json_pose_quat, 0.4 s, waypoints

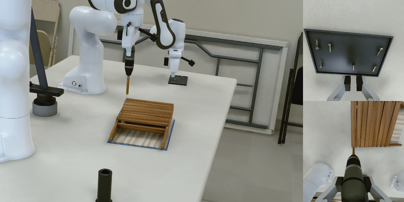R 313 120 277, 0 0 -100, 11 -99 0, 37. L 391 691 39, 0 0 -100, 21 -98 0, 10. Camera 830 -1692 751, -21 92 -34, 97 25 8
{"right": {"position": [0.313, 0.120, 0.277], "rotation": [0.002, -0.998, -0.056, -0.001], "gripper": 0.037}, "left": {"position": [0.391, 0.691, 0.039], "rotation": [0.000, -0.994, -0.108, -0.002], "gripper": 0.010}}

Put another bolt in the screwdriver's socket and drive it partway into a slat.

{"right": {"position": [0.313, 0.120, 0.271], "gripper": 0.001}}
